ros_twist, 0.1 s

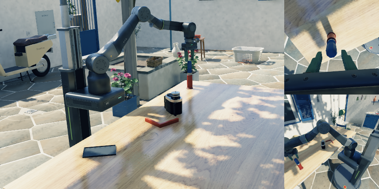R 428 575 975, 0 0 -100, -39 -92 0, 48. Base. Camera 1388 -1584 1441, -51 81 -29, 85 52 -5

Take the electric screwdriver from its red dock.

twist: {linear: {x: -0.002, y: -0.002, z: -0.149}, angular: {x: 0.00, y: 0.04, z: 0.03}}
gripper: {position: 0.048}
cmd_vel: {linear: {x: 0.000, y: 0.000}, angular: {z: 0.00}}
